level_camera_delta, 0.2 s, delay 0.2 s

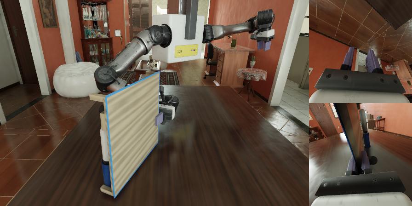R 5 347 655, -41 -1 -91, -91 1 41, 10. L 659 128 1174, 24 97 9, -36 0 93, 34. Base. Camera 466, 0 39 92, 100 -1 0

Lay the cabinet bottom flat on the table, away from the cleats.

R500498500501501499490 L501500502500500500500 B500500500
